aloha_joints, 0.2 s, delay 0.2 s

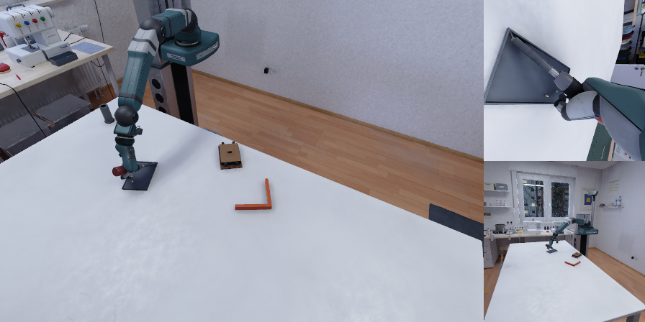R joints 74 74 53 15 -69, 247 -741 35, -45 -46 -77, 88 -37 -30, 0, tips 35 65 102, 20 40 65, 5 40 64. Torso joints 641. Base. Camera 942 -1101 780, -31 63 -71, 89 46 2
[1.289, 1.293, 0.925, 0.268, -1.200, 0.00, 0.035, 0.065, 0.102, 0.020, 0.040, 0.065, 0.005, 0.040, 0.064, 0.641, 0.000, 0.000, 0.000]

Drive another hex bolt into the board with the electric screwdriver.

[1.277, 1.302, 0.900, 0.287, -1.250, 0.00, 0.034, 0.066, 0.102, 0.022, 0.048, 0.059, 0.006, 0.045, 0.060, 0.641, 0.000, 0.000, 0.000]
